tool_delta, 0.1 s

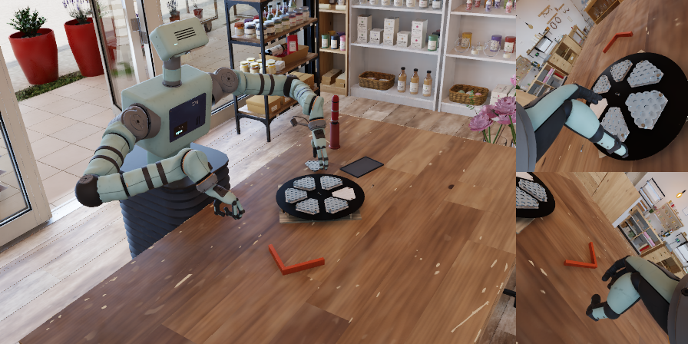R -143 860 1295, 0 100 0, 90 0 -44, 18, tips 14 18 91, 14 60 92, 5 36 62. L 159 896 1689, 0 100 -1, -21 1 98, 81, tips 12 10 103, 18 -88 105, 4 -90 105. Base. Camera 1007, -3 48 88, 100 7 0

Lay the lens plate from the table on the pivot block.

R500500500500500500501t500500500i500500500m500500500 L496515500500500482500t500500500i500500500m500500500 B500500500
